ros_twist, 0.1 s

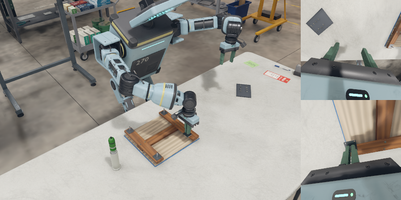R 611 -135 85, 0 -1 -100, -100 1 0, 4. L 471 313 284, 0 -11 -99, -16 -98 10, 69. Base. Camera 1375 -924 1122, -65 47 -60, 61 79 -4

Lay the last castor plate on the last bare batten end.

right_twist: {linear: {x: 0.000, y: 0.001, z: -0.004}, angular: {x: 0.00, y: 0.00, z: 0.00}}
right_gripper: {position: 0.000}
left_twist: {linear: {x: -0.001, y: 0.086, z: -0.010}, angular: {x: 0.29, y: 0.01, z: 0.43}}
left_gripper: {position: 0.069}
cmd_vel: {linear: {x: 0.000, y: 0.000}, angular: {z: 0.00}}
